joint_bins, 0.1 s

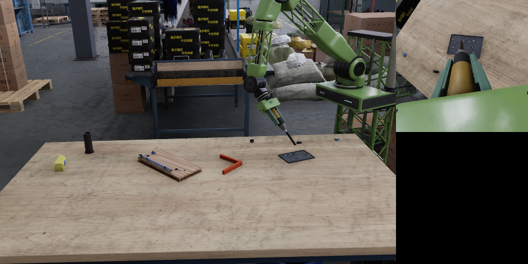R joints -1 46 125 66 48 12, 657 179 146, -21 67 -71, 96 30 0, 34. Torso joints 700. Base. Camera 1798 1692 845, -39 -85 -37, -90 43 -3

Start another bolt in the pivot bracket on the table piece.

127 130 128 130 127 125 57 128 128 128 128
